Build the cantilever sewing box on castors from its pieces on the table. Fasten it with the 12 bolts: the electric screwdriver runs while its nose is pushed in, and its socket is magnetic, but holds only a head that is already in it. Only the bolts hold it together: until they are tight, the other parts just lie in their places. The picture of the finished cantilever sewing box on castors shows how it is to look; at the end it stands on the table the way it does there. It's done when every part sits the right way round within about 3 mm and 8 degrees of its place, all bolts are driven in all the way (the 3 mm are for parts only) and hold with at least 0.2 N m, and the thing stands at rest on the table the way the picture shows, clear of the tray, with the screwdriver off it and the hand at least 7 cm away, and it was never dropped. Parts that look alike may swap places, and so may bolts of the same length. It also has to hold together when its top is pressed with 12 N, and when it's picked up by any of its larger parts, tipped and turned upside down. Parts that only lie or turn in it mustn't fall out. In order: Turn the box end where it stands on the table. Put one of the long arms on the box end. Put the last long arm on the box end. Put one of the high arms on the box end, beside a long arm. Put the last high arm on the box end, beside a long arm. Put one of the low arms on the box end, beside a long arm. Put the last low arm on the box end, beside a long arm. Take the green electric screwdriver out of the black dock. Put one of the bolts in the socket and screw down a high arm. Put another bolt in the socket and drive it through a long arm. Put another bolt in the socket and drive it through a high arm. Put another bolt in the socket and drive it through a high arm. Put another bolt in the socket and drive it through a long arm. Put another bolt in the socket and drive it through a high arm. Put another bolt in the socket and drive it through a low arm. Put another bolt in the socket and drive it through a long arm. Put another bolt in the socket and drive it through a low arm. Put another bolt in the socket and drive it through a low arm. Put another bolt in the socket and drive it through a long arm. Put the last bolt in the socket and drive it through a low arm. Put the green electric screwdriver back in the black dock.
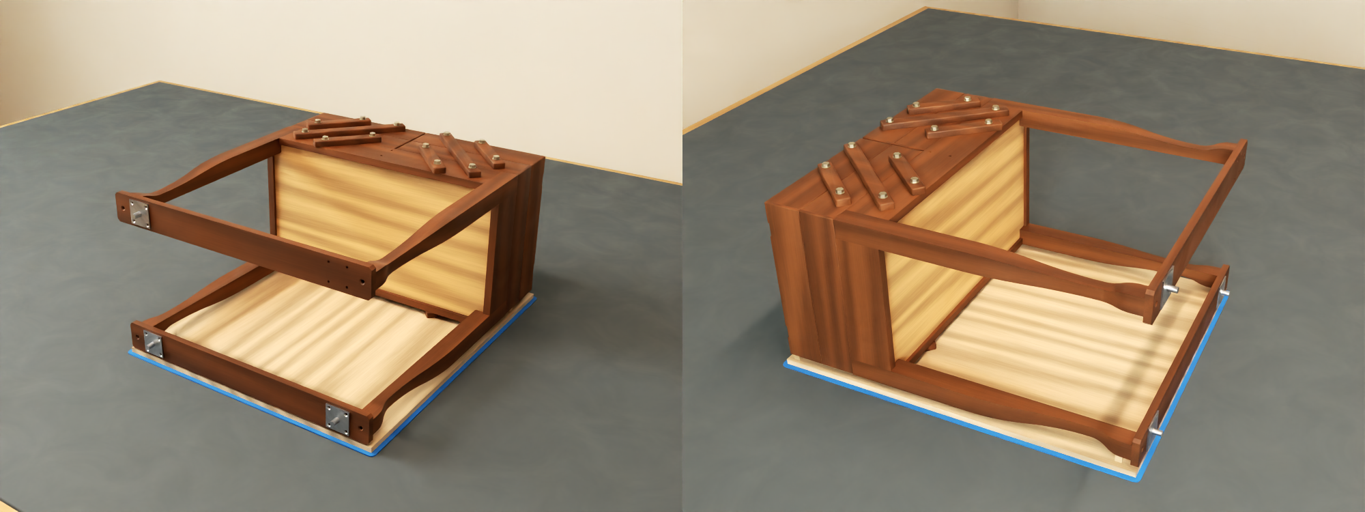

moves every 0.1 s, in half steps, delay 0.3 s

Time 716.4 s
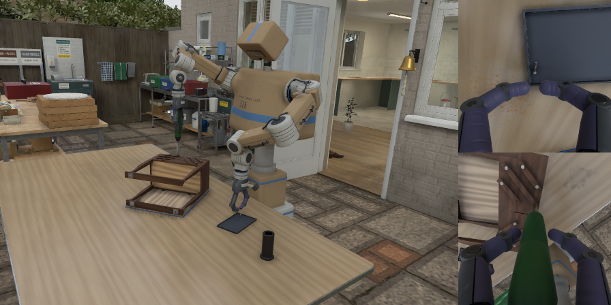C515 R443583657501600499516500599035t500474646i500526647e442496710 L516653583500600500442500418010t500514630i500487630e551559551

hold
R502500501499500502500
Rt500505500i500495500
hold
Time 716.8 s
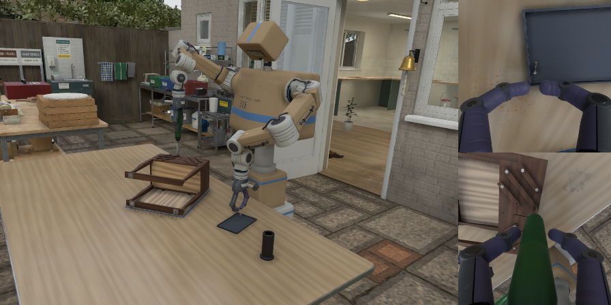C515 R442583657499600500516500599036t500473646i500526647e442495709 L516653583500600500442500418010t500514630i500487630e551559551

Rt500505500i500495500
Ri500494500
Rt500506498i500491497
R501500503t500517494i500476490
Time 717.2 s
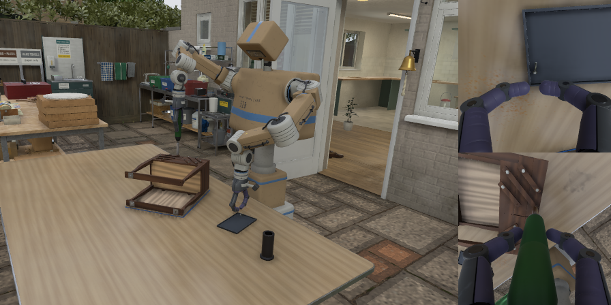C515 R442583657498600500516501599028t500477646i500522647e442495709 L516653583500600500443500418010t500514630i500487630e551559551

Rt500527488i500463480
Rt500528486i500461477
Rt500529486i500460477
hold
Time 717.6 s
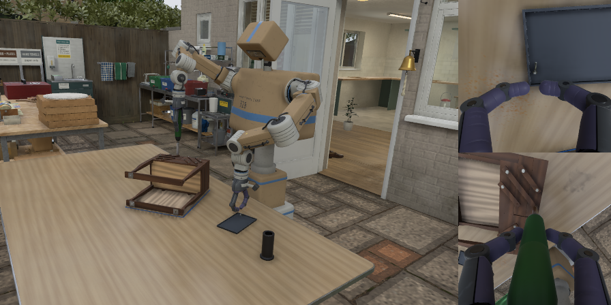C515 R442583657498600500516501599024t500479646i500520646e442495709 L516653583500600500442500418010t500514630i500487630e551559551

hold
hold
hold
hold
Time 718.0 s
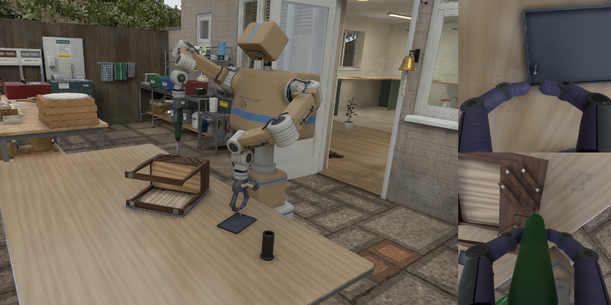C515 R442583657498600499516501599023t500480646i500520646e442495709 L516653583500600500442500418010t500514630i500487630e551559551

hold
hold
hold
hold
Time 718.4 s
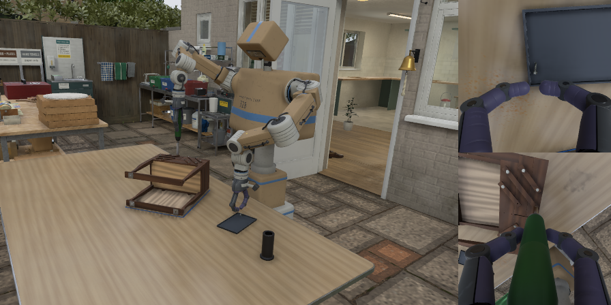C515 R442583657498600499516501599023t500480646i500520646e442495709 L516653583500600500442500418010t500514630i500487630e551559551

R501504503
R501518503
R501530503
R501526503
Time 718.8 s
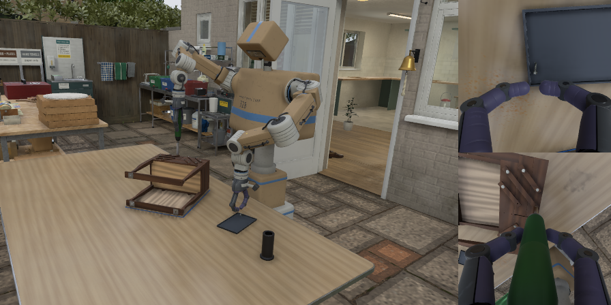C515 R442583657498600499516501599023t500480646i500520646e442495709 L516653583500600500442500418010t500514630i500487630e551559551

hold
hold
hold
hold
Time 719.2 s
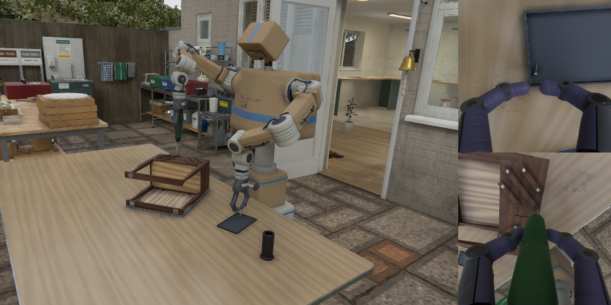C515 R442584656498600499516501599023t500481645i500520646e442496708 L516653583500600500442500418010t500514630i500487630e551559551

hold
Re488524497
hold
R500522507
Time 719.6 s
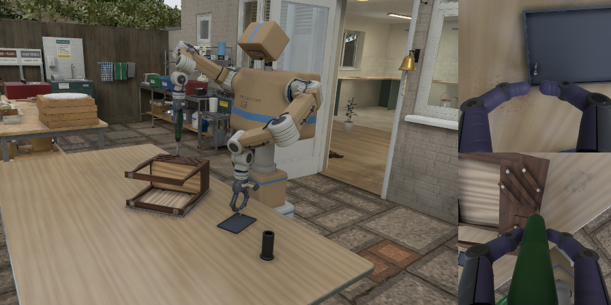C515 R442584656498600500516501599023t500481645i500520646e442496708 L516653583500600500442500418010t500514630i500487630e550559551

R500520507
hold
hold
L503502499
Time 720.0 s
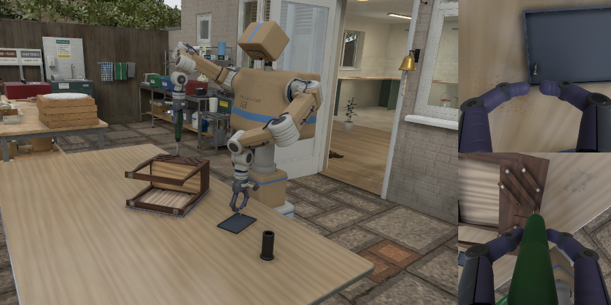C515 R442585656498600500516501599023t500481645i500520646e441498708 L516653583500600500442500418010t500514630i500487630e550559551

L506508494
L507512493
L506512494
L504510498
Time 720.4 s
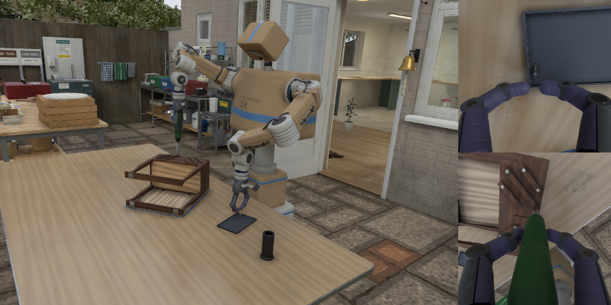C515 R442585656498600499516501599023t500481645i500520646e441498709 L517654582500600500443500418010t500514630i500487630e551559551

L500506500
L499504502
hold
L501500503
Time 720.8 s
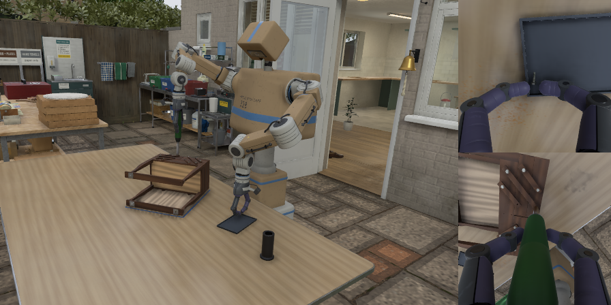C515 R442585656498600499516501599023t500481645i500520646e441498709 L517656581500600500442500418010t500514630i500487630e552561551

R499520504
hold
hold
hold
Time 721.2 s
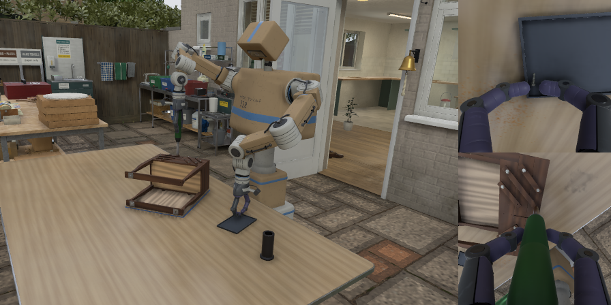C515 R442585656498600499516501599023t500481645i500520646e441498709 L517657581500600500443500418010t500514630i500487630e552561551

hold
hold
L498498499
L495498497
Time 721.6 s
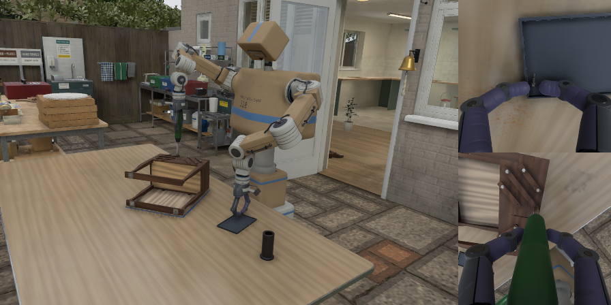C515 R442585656498600500516501599023t500481645i500520646e441498708 L517657581500600500443500418010t500514630i500487630e552561551

L493498496e494492498
L492498495
L491500492
L492500490
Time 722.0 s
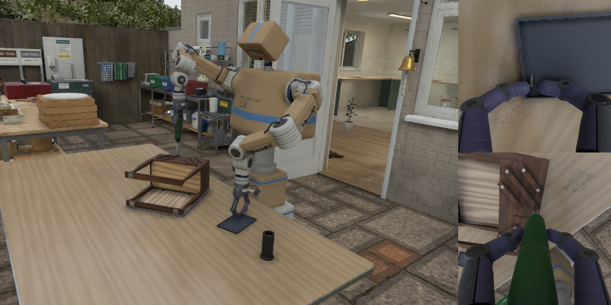C515 R442585656498600500516501599023t500481645i500520646e441498708 L517657580500600500443500418010t500514630i500487630e552560551

L492500490
L494500491
L493500493
L494500494
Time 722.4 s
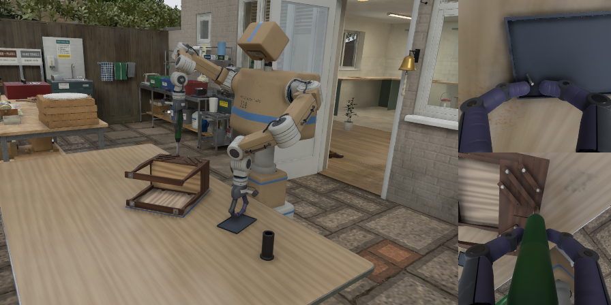C515 R442585656498600500516501599023t500481645i500520646e441498708 L515657578500600500442500418010t500514630i500487630e551560551

hold
hold
L501494503
L499488504
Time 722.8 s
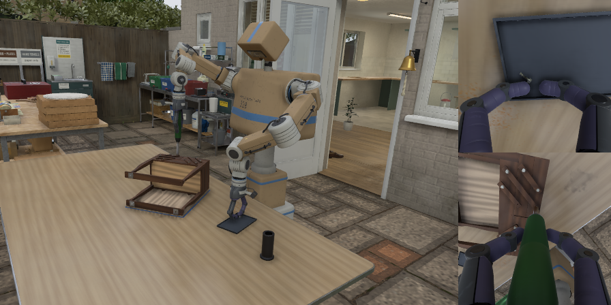C515 R442585656498600500516501599023t500481645i500520646e441498708 L514658576500600500442500418010t500514630i500487630e551560551

L499482504500502500500
L501482503500520500500
L504484501500544500500
L506488502500560500500
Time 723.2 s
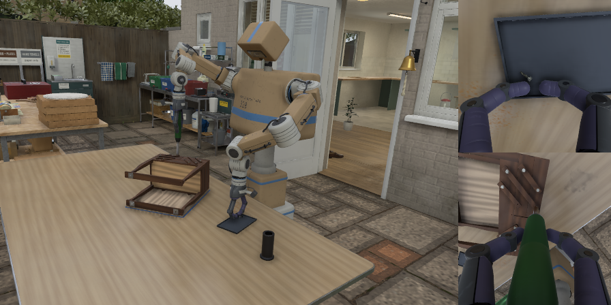C515 R442585656498600500516501599023t500481645i500520646e441498708 L514656577500600500442500418010t500514630i500487630e551559551

L506494502500564500500
L506496502500564500500
L506496502500562500500
L506496502498564499500
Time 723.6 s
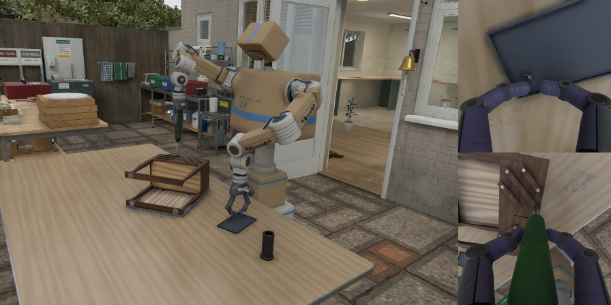C515 R442585656498600500516501599023t500481645i500520646e441498708 L515654577500600500420500441010t500514630i500487630e551557550

L505496503500564500500
L503494502500566500500e491482499
L506496502500564500500
L503496502500564500500
